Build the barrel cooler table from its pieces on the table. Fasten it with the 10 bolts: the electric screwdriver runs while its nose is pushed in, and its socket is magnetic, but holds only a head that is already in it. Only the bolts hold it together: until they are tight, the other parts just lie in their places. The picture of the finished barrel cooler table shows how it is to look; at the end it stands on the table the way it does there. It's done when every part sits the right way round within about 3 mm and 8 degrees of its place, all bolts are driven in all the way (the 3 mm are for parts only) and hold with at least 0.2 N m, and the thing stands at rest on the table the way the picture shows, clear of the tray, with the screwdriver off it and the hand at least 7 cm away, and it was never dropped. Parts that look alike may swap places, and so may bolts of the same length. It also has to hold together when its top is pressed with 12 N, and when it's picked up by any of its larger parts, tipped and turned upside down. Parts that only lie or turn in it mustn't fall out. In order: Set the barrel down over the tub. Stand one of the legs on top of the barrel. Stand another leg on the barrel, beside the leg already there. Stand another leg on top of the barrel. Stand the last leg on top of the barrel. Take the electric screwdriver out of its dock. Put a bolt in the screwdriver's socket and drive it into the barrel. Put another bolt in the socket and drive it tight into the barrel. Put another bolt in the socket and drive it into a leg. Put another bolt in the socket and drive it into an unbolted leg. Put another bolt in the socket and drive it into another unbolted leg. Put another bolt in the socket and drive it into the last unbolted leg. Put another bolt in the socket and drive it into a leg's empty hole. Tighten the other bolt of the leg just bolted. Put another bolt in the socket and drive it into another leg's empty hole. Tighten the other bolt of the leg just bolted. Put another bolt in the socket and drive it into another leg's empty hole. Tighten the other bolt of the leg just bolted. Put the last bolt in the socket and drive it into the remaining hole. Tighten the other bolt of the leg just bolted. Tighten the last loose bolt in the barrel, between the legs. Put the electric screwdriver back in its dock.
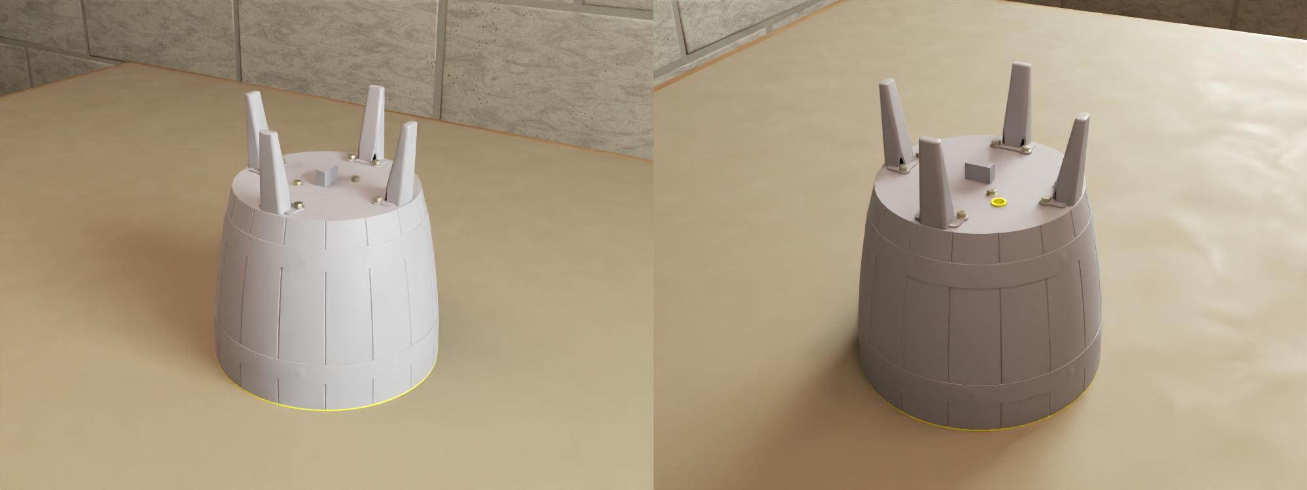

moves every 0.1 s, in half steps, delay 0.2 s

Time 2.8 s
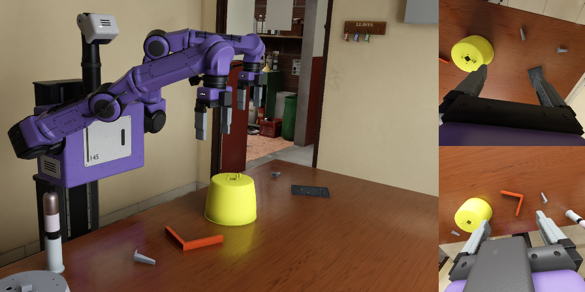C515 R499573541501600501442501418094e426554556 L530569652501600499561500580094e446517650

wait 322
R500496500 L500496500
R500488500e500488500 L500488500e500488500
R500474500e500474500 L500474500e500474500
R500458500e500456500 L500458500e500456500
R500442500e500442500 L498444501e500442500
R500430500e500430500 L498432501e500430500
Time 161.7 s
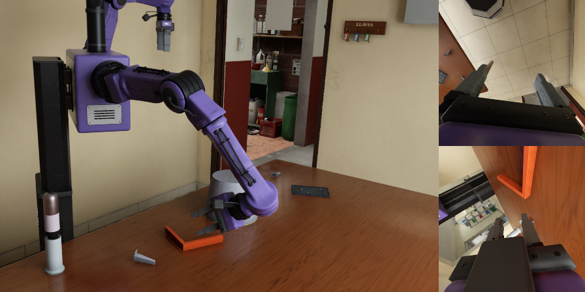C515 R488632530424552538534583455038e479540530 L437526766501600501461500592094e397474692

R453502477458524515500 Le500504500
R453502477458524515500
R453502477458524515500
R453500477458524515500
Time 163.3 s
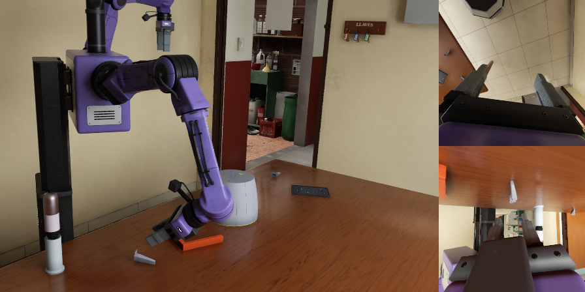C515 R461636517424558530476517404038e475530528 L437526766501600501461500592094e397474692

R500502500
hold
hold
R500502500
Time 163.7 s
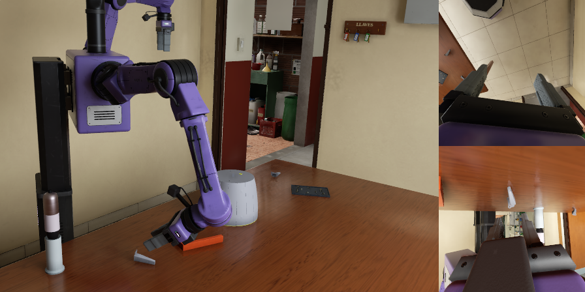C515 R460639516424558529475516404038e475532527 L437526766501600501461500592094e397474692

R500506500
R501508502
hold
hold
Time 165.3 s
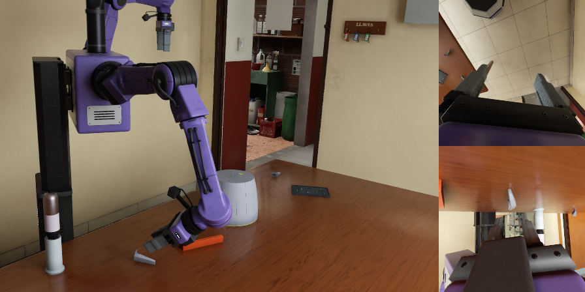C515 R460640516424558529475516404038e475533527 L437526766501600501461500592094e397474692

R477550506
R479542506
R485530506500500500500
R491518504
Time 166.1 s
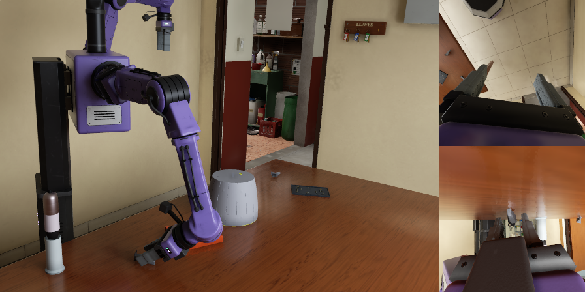C515 R455651518424558530474516405038e471542522 L437526766501600501461500592094e397474692

hold
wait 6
R500500500500500500497
hold
hold
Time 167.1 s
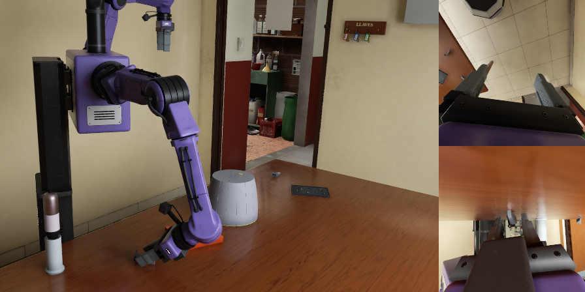C515 R454652518424558530474516405038e471542522 L437526766501600501461500592094e397474692

R500500500500500500497
hold
R501500502500500500497
hold
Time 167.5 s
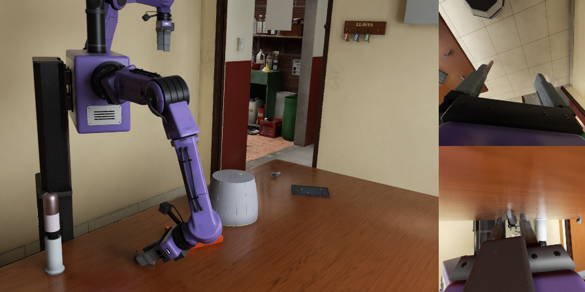C515 R454652518424558530474516405032e471542522 L437526766501600501461500592094e397474692

R498500501500500500497
hold
R500500500500500500497
hold
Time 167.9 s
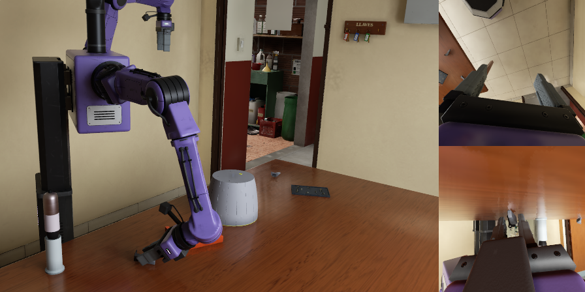C515 R454652518424558530474516405026e471542522 L437526766501600501461500592094e397474692

R500500500500500500497
hold
R500500500500500500497
hold
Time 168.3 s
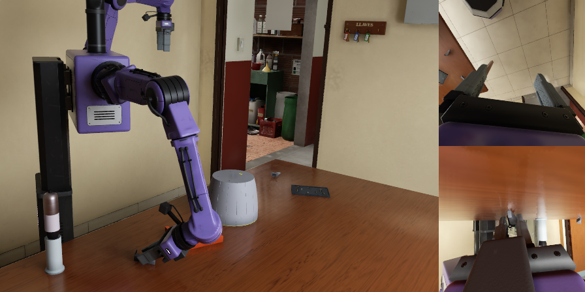C515 R454652518424558530474516405020e471542522 L437526766501600501461500592094e397474692

R500500500500500500497
hold
R500500500500500500497
hold
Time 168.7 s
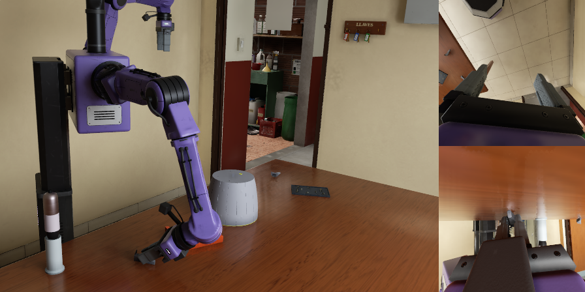C515 R454652518424558530474516405014e471542522 L437526766501600501461500592094e397474692

R500500500500500500497
hold
hold
hold
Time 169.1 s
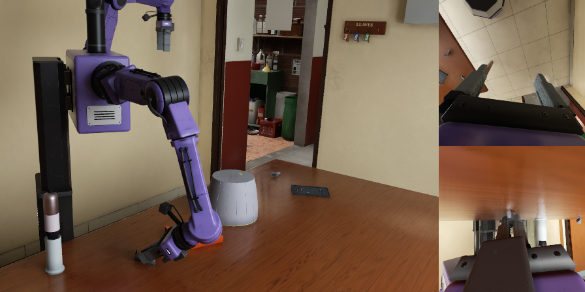C515 R454652518424558530474516405011e471542522 L437526766501600501461500592094e397474692

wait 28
R501498502
R501482502
R501460504502498499500
R507444513507492496500
R515440525515484494500
R522448536523474492500
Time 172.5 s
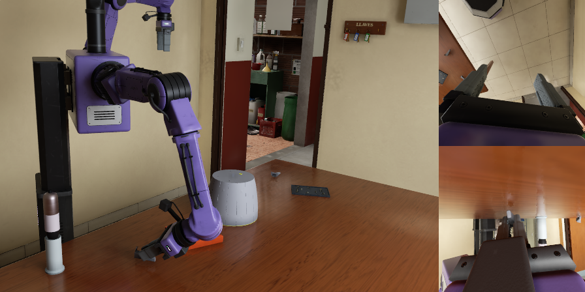C515 R455649519424558530475516405011e472540523 L437526766501600501461500592094e397474692

R526458543527468491500
R529468548530466490500
R532474552532464489500
R533474554532464489500
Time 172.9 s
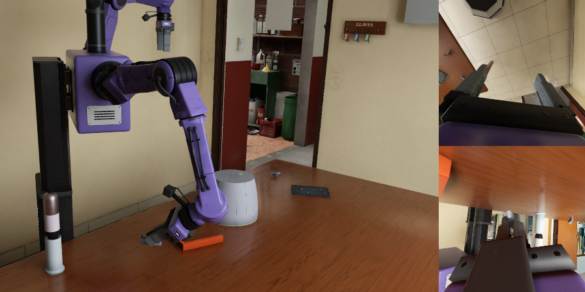C515 R458640524423559526489528405011e475531527 L437526767501600501461500592094e397474692

R535474555532464489500
R535474555532464489500
R535476555532464489500
R533476554532464489500
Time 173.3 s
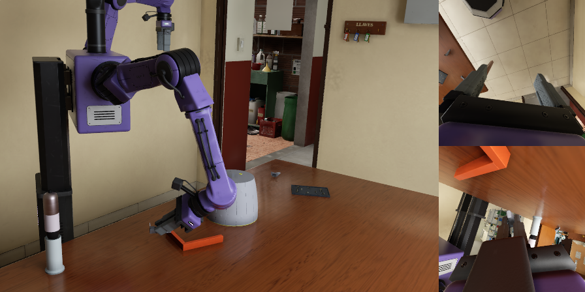C515 R463636532422559521510545411011e476526530 L437526766501600501461500592094e397474692

R533478554532464489500
R533476554533464491500
R533476554531464492500
R533476554531464492500
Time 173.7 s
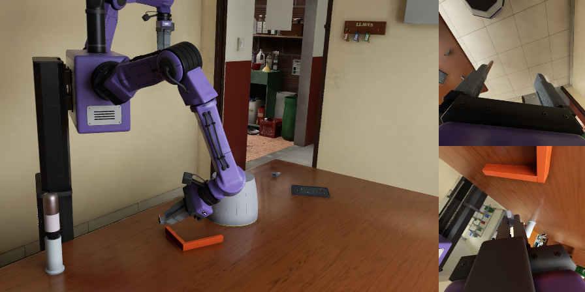C515 R469633541422561516530558425011e477523532 L437526766501600501461500592094e397474692

R533476555531462492500
R533476555533462493500
R534474557533464493500
R534476557533464493500
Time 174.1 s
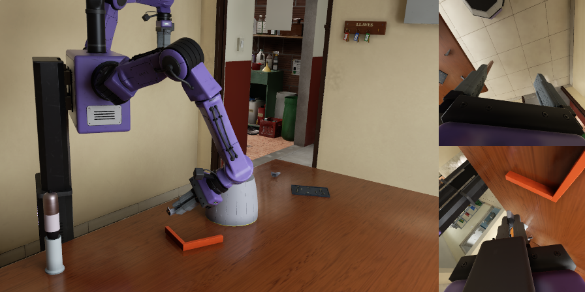C515 R475628550422562510548569447011e479520535 L437526766501600501461500592094e397474692

R534476557531464494500
R534476557531462494500
R535476555532462496500
R535474557534464495500
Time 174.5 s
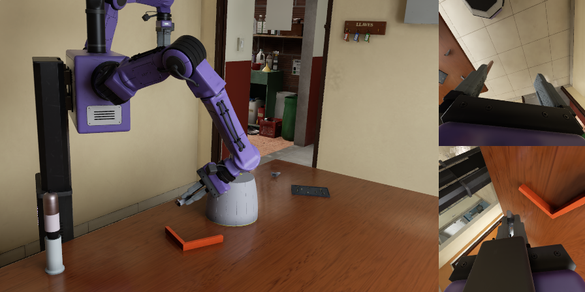C515 R480625558423563506558574468011e480519537 L437526766501600501461500592094e397474692

R537474556534464495500
R535474557534464495500
R535474557532464498500
R534474557532464498500
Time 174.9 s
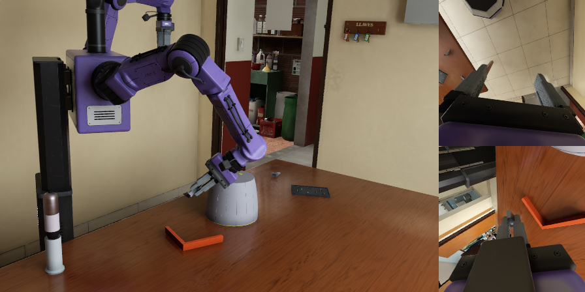C515 R486621567424565501564576494011e482519541 L437526766501600501461500592094e397474692

R534474557532464498500
R535476555534462497500
R537476554534462497500
R537476556534464497500
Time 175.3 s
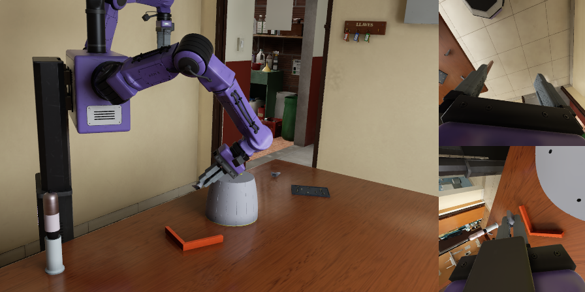C515 R491617576425566497564574521011e485519545 L437526766501600501461500592094e397474692

R538472558533464500500
R538472560533464500500
R536474561533464500500
R536476559535464499500
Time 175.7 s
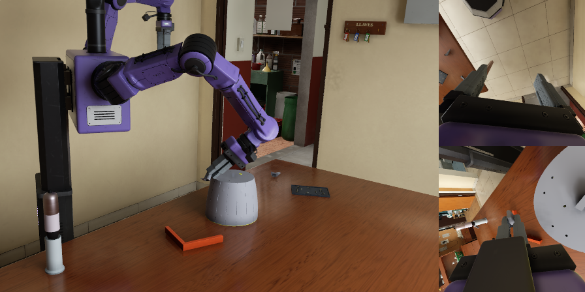C515 R498613585426567494557567547011e488518551 L437526766501600501461500592094e397474692

R536476559535466499500
R535476557535466499500
R534476557535466501500
R534476557535464501500
